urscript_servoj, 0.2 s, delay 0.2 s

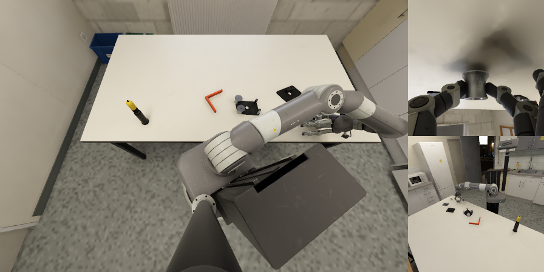R joints 88 79 -55 54 32 135 78, -1 -640 40, 67 16 -73, -17 98 6, 26, tips 0 -26 175, 30 102 173, 0 23 178, -30 102 173. Torso joints 680. Base. Head -30 68. Camera -11 127 764, 32 -19 -93, -50 -87 0
servoj([1.5300, 1.3762, -0.9540, 0.9448, 0.5539, 2.3623, 1.3544])
rq_move(211)
set_thumb([0.000, -0.026, 0.175])
set_index([0.030, 0.102, 0.173])
set_middle([0.000, 0.023, 0.178])
set_ring([-0.030, 0.102, 0.173])
set_torso([0.680])
set_base([0.000, 0.000, 0.0000])
set_head([-0.5240, 1.1880])

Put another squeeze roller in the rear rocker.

servoj([1.2492, 1.3642, -1.2296, 1.0884, 0.5868, 2.1275, 1.4919])
rq_move(236)
set_thumb([0.000, -0.007, 0.168])
set_index([0.030, 0.095, 0.176])
set_middle([0.000, -0.008, 0.164])
set_ring([-0.030, 0.095, 0.176])
set_base([0.000, 0.000, 0.0001])
